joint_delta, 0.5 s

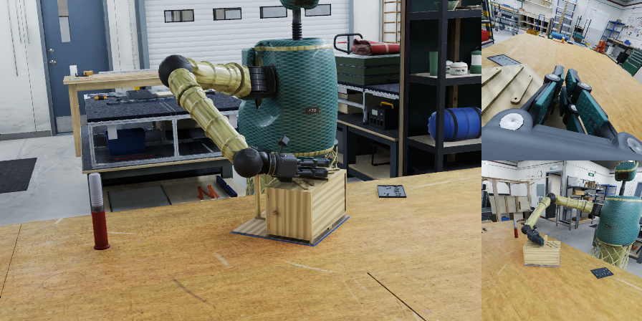R joints 109 47 40 82 27 -63 60, 833 -226 199, 5 99 -16, 100 -5 -3, 6. Torso joints 603. Base. Camera 2424 -895 626, -94 25 -22, 26 96 -5

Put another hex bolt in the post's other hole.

R500500500501500501500515 B500500500
